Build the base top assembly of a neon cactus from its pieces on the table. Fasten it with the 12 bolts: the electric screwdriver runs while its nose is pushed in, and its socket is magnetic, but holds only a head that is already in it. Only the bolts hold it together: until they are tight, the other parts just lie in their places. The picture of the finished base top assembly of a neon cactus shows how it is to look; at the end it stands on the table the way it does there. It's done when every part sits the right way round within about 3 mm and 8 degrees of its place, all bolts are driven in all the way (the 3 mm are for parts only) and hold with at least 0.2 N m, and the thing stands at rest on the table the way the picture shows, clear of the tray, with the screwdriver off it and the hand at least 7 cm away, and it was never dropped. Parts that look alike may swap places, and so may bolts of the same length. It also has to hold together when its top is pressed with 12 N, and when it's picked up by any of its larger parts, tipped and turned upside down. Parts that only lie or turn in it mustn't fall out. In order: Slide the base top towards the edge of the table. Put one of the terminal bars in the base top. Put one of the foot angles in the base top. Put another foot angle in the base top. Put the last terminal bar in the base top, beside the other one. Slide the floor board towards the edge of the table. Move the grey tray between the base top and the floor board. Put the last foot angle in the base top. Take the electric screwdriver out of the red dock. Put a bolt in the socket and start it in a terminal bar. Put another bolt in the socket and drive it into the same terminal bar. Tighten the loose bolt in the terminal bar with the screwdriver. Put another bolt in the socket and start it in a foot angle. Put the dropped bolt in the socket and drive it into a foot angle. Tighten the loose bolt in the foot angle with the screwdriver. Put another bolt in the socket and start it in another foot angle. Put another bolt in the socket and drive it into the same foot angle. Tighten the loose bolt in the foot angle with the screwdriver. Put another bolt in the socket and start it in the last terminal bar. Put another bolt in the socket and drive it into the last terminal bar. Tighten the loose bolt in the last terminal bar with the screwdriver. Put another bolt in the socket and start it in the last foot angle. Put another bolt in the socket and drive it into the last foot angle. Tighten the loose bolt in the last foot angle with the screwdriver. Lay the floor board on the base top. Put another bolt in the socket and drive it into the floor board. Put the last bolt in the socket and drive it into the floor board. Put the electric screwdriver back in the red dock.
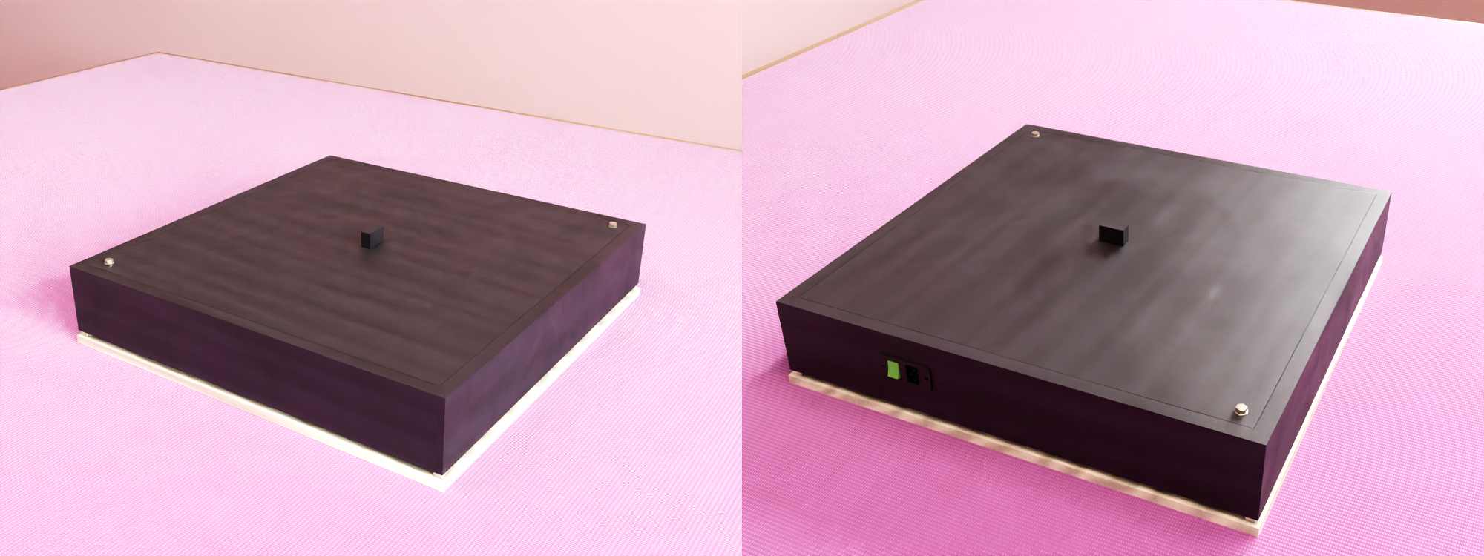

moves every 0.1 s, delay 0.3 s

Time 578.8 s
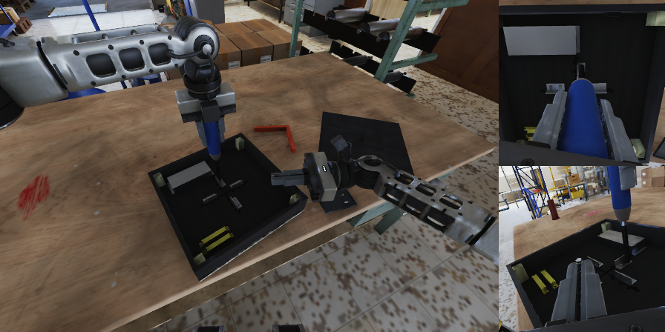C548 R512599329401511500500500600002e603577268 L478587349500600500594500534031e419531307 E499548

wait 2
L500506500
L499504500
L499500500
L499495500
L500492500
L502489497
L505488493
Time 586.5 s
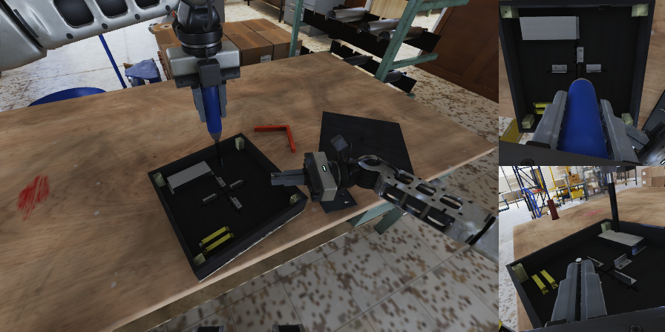C548 R512599328401511500500500600002e603577268 L481560344500600500594500533031e421519306 E499548

L535492482
L539498480
L539500479
L538500479
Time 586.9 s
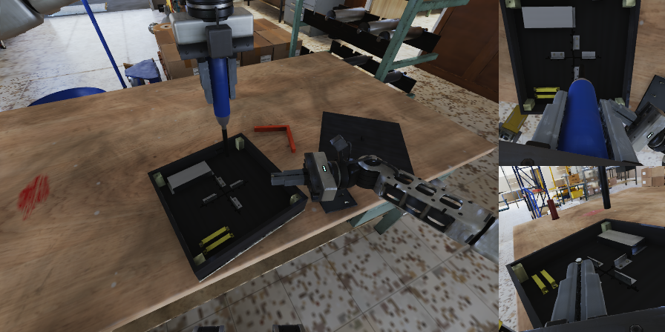C548 R512599328401511500500500600002e603577268 L490553339500600500594500533031e428514307 E499548

L535499481
L526499486500500500500
L516499492
hold
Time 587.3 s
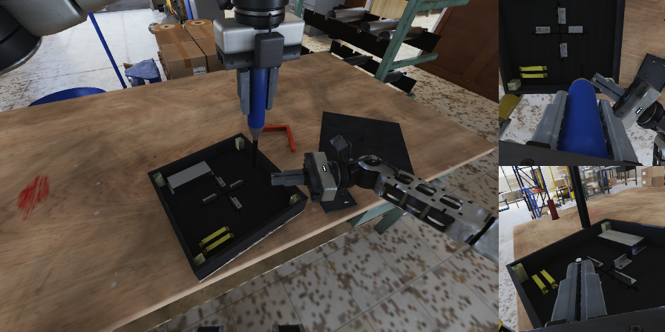C548 R512599328401511500500500600002e603577268 L506554330500600500594500533031e439513308 E499548

hold
L500499500
hold
hold
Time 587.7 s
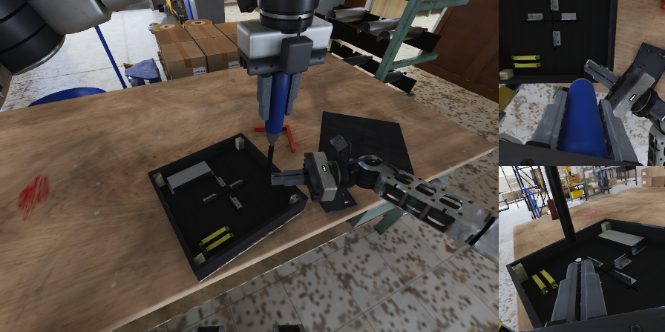C548 R512599328401511500500500600002e603577268 L510554328500600500594500533031e442513308 E499548

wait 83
L501500501
L503502501
L505505501
L506507502
L505508502
L503507501
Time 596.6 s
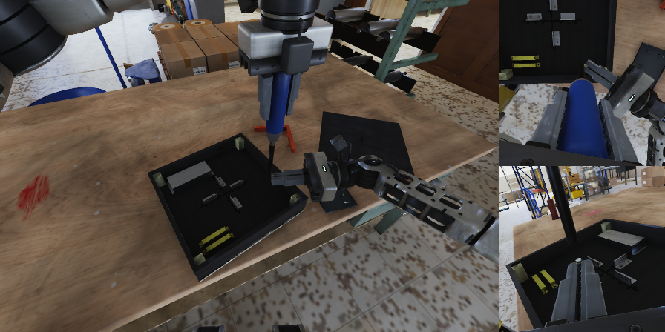C548 R512599328401511500500500600002e603577268 L511554328500600500594500533031e444514308 E499548

L501505500
L500505500
L500506500
R500497500 L500506500
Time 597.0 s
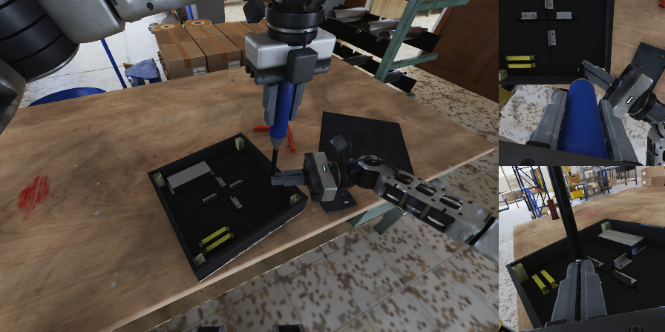C548 R512599328401511500500500600002e603577268 L513558329500600500594500533031e445515308 E499548

L500506500
L500505500
hold
L500501500
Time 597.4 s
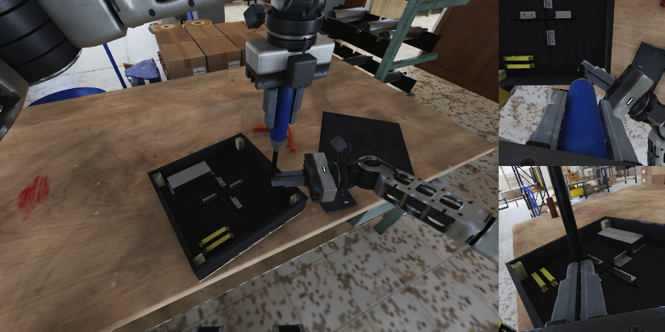C548 R512599328401512500501500600002e603576268 L513559329500600500594500533031e445516309 E499548

L500500500
L500499501
hold
hold
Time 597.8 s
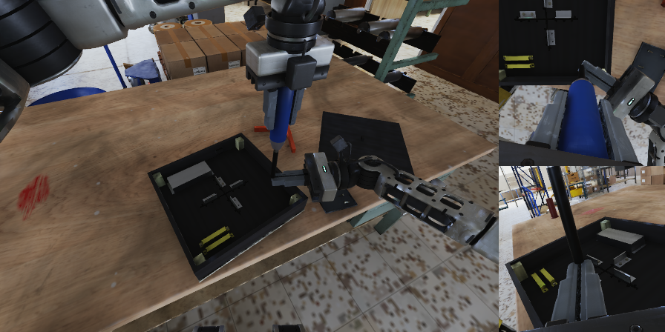C548 R512599328401511501501500600002e603576268 L513559329499600500594501534031e445516308 E499548

L500501500
hold
hold
hold
hold
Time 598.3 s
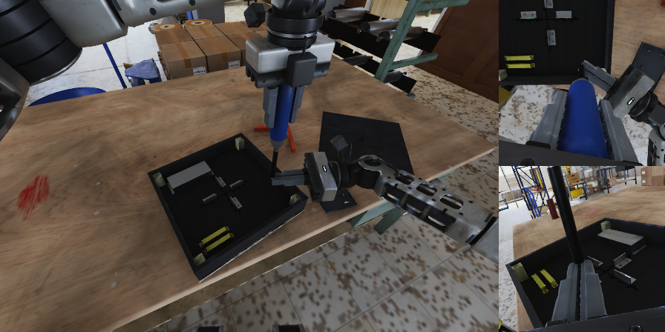C548 R512599328401511500501500600001e603576268 L513559329499600500594501533031e445515308 E499548

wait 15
R500499500500500501514
R500499500500500501509
hold
hold
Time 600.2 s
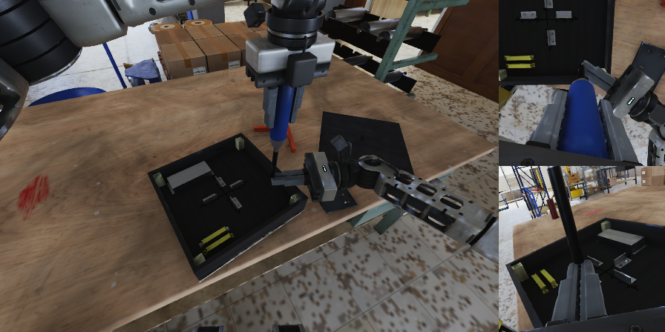C548 R512599328401511500500500600001e603576268 L513559329499600499594501533031e445515308 E499548

R501501499 L500498500
R504501499 L499494500
R509500500498500499500 L497489497
R514501501493501496500 L491486491
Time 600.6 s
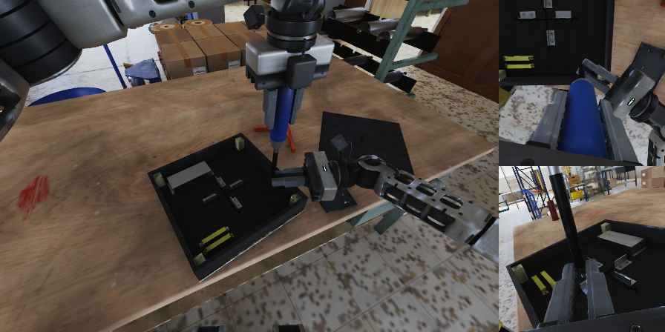C548 R512598328401510500501500600010e603577268 L513559329500600500594500533031e445516309 E499548

R516501503487503493500 L484487483
R515503505480504489500 L476492476
R513505506474506486500 L470497470
R513506507472508485500 L467500467
